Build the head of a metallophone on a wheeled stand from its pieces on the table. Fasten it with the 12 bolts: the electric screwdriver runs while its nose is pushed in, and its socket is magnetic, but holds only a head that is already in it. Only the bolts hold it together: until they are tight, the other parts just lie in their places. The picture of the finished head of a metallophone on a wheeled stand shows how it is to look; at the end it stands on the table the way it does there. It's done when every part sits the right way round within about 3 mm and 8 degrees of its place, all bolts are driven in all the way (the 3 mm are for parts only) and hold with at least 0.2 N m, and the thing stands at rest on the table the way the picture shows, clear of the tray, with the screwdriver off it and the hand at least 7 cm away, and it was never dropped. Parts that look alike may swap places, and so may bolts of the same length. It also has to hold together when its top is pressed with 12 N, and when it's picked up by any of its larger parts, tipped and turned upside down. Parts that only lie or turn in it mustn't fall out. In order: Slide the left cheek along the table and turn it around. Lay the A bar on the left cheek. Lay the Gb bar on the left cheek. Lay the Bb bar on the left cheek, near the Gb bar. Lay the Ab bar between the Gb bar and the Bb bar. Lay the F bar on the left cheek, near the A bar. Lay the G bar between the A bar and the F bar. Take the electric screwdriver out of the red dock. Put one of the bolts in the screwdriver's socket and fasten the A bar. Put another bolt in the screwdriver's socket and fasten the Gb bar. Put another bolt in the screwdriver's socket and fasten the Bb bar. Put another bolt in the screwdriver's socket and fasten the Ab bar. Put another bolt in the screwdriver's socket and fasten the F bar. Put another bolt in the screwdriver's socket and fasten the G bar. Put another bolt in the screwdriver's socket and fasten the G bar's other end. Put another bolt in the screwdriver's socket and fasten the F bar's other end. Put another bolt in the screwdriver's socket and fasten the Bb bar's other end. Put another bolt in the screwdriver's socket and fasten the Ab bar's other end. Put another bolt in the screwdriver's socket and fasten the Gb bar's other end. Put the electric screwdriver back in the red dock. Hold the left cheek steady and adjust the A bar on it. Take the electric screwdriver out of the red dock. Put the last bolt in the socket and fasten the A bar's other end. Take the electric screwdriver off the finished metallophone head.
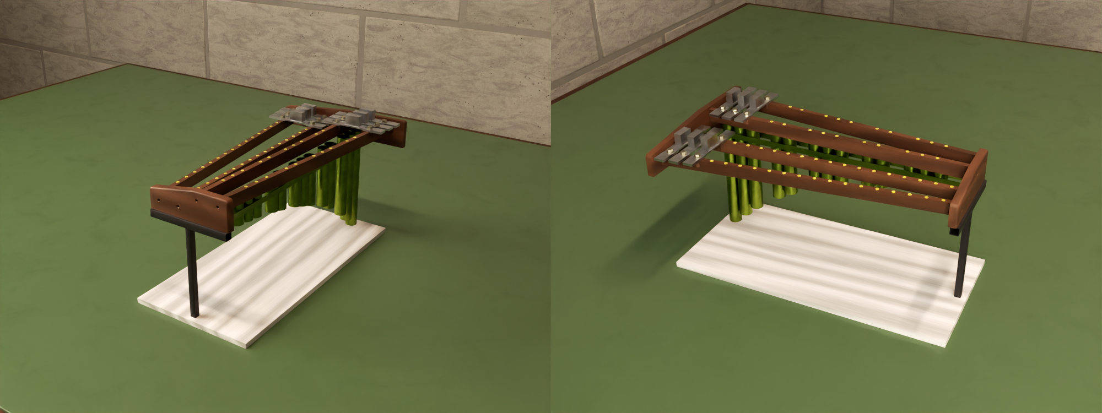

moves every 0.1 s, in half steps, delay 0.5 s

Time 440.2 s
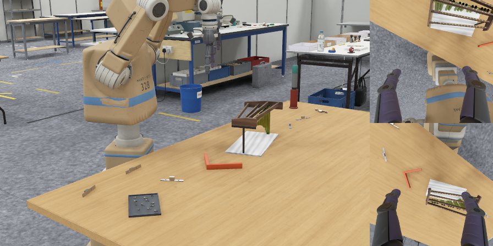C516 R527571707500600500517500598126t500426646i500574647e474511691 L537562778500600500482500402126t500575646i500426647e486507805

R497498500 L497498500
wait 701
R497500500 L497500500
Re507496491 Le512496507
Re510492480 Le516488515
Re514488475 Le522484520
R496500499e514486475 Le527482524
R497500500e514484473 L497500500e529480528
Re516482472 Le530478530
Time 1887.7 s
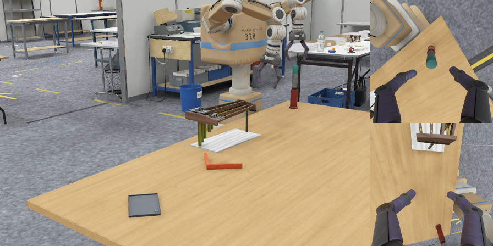C516 R595604786487598513429482568066t500458646i500541647e555510778 L650590881500600501594500534064t500543644i500463638e683501919

Lt500493499
Lt500503497i500493501
Lt500505496
hold
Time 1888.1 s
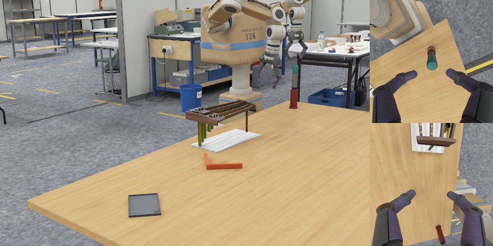C516 R595604786487598513429482568066t500458646i500541647e555510778 L650590881501600501591499542055t500537638i500465636e683501919

hold
hold
hold
hold
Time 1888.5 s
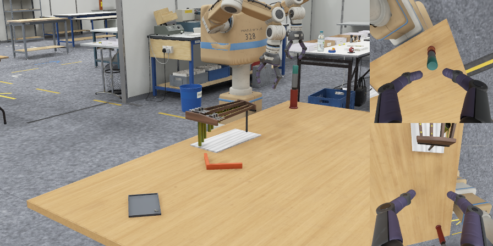C516 R595604786487598513429482568066t500458646i500541647e555510778 L649590881501600501591499542045t500533638i500471635e683501919

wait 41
L500506503t500497496i500504495
L503530500t500496498i500504499
L504556498t500493497i500510498
L503580500t500490497i500515497
L500586503t500491496i500515495
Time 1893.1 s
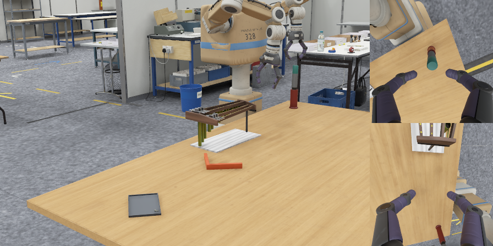C516 R595604786487598513429482568066t500458646i500541647e555510778 L650590881501600501591499542055t500536635i500464635e683501919

L499582502t500504500i500495498
L499568502t500507501i500489500
L500550503t500508501i500487501
L502534504t500503499i500494500
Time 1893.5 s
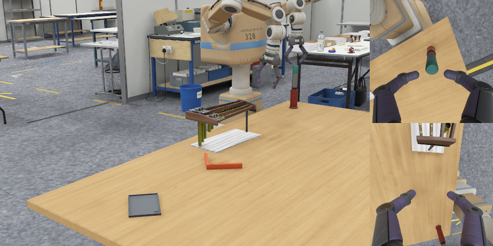C516 R596604786487598513429482568066t500458646i500541647e555510778 L650601881500600501591499542039t500529632i500473633e684509915

L502522504i500498500e501514496
L500514503
hold
Lt500499500
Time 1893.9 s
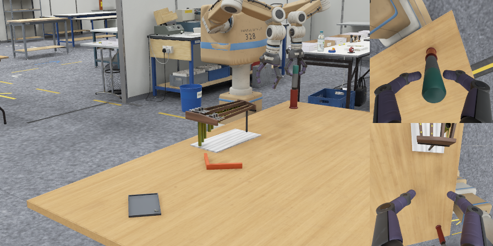C516 R595604786487598513429482568066t500458646i500541647e555510778 L650616881500600501591499542046t500532631i500470631e686520910

hold
hold
hold
hold
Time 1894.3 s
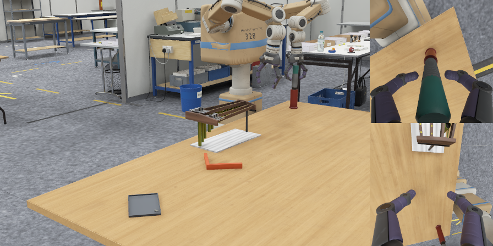C516 R595604786487598513429482568066t500458646i500541647e555510778 L651620881501600501591499542048t500533630i500468631e686523909

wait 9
L499500504
L498502506
L498504506
L498504503
L498504503
L499504504
L499504504
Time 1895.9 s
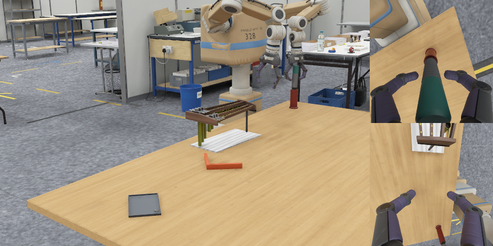C516 R595604786487598513429482568066t500458646i500541647e555510778 L650620881500600501591499542048t500532630i500468631e686523909

L500504503
L500504503
L499498504
L499496504
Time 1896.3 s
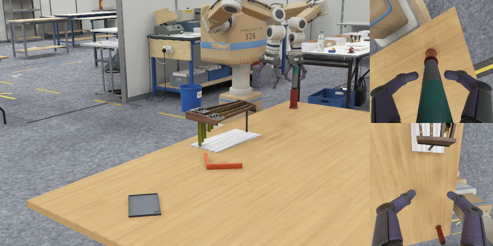C516 R595604786487598513429482568066t500458646i500541647e555510778 L650621881500600501591499542048t500532630i500468631e686524909

hold
hold
hold
hold
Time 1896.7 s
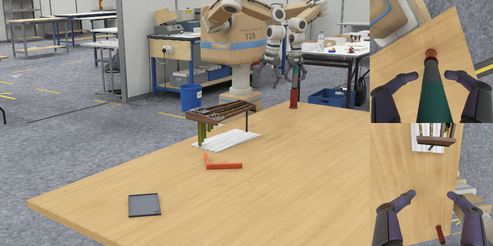C516 R595604786487598513429482568066t500458646i500541647e555510778 L650621881500600501591499542048t500532630i500468631e686524909

hold
Lt500499500i500503500
L500500503t500496500i500505500
L500502503497498500500i500505500
Li500505500
Lt500494500i500505500
Li500505500
Li500505500
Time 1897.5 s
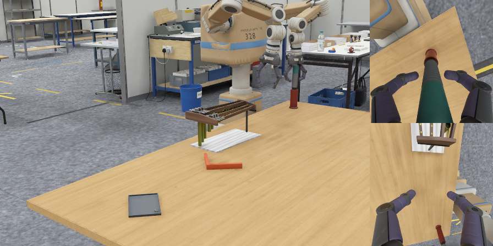C516 R595604786487598513429482568066t500458646i500541647e555510778 L650621881500600501591499542045t500531630i500470631e686524909

Lt500498500i500505500
Lt500498500i500505500
Lt500497500i500505500
Lt500499499i500505498
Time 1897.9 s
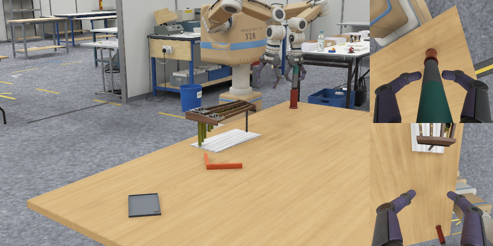C516 R595604786487598513429482568066t500458646i500541647e555510778 L650622881500600499590500543033t500525630i500475631e686524909

Lt500494496i500512493
Lt500489493i500519488
Lt500488494i500520489
Lt500487494i500521489
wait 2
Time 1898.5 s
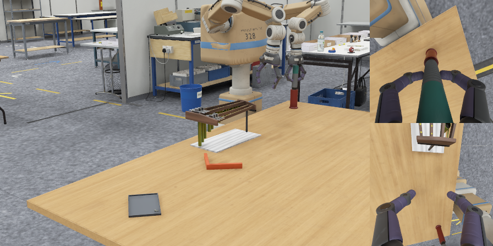C516 R595604786487598513429482568066t500458646i500541647e555510778 L650622881500600499590500543024t500521629i500481630e686524909

Li500521488
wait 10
L499488504
L499466504
L496438505
L496414505
L496404505
L499402502
L500400500
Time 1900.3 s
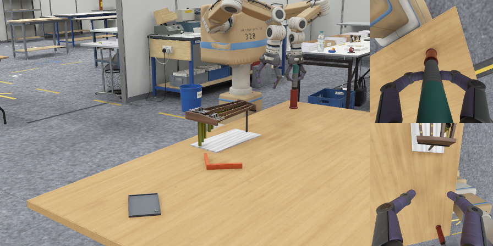C516 R596604786487598513429482568066t500458646i500541647e555510778 L650619881500600500590500543024t500521630i500481631e686523910

L502402501e483434535
L500402503i500521487e478430538
L499406502e469428540
L497418500502500501500
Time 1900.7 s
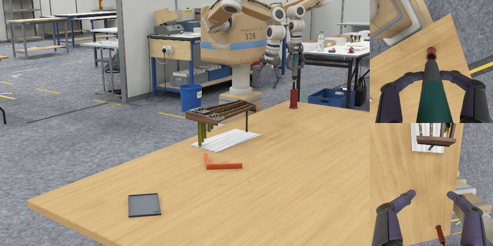C516 R595604786487598513429482568066t500458646i500541647e555510778 L650601882501600499591500543024t500521630i500481631e685509916

L498434503
L498452503
hold
hold
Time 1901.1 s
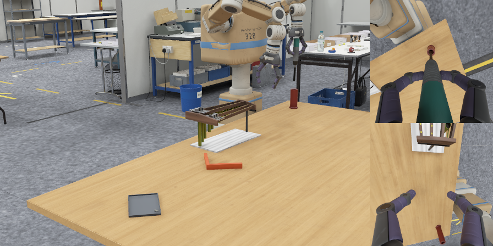C516 R596604786487598513429482568066t500458646i500541647e555510778 L650581882501600499590500543024t500521630i500481631e681494924

hold
L500496503
hold
hold
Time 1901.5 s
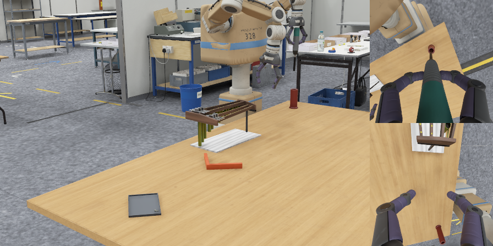C516 R596604786487598513429482568066t500458646i500541647e556510778 L650571882500600500590500543023t500521630i500481631e678489928

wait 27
Lt500488494
hold
hold
hold
hold
hold
hold
hold
hold
hold
hold
hold
hold
hold
Li500522486
hold
hold
hold
hold
hold
hold
hold
hold
B500498500
B500494500
B500489500
B500484500
B499479500
